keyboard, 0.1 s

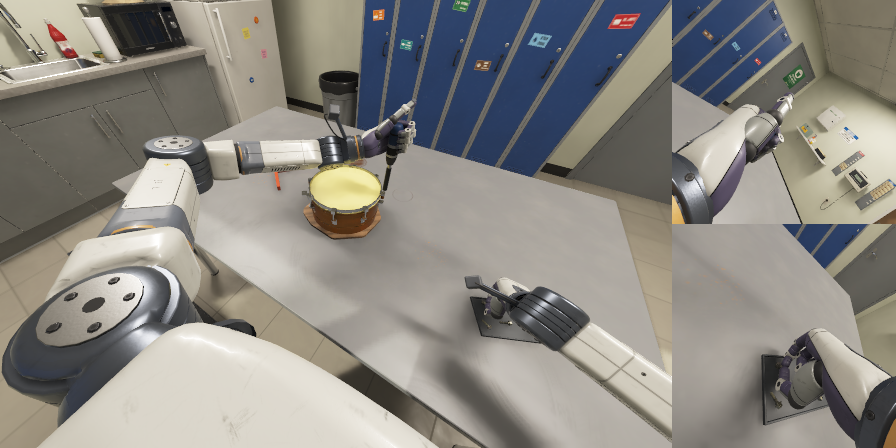R 377 549 222, 1 100 0, 58 -1 81, 0, tips 18 41 105, 19 54 107, 7 45 63, -10 43 56, -22 42 51. L 196 249 500, 83 -12 -54, -52 16 -84, 0, tips 66 -95 80, 22 -40 73, 5 -39 72, -11 -36 70, -28 -40 71. Base. Head 32 48. Camera 564, 0 74 67, 100 0 0

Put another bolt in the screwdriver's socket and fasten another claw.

-
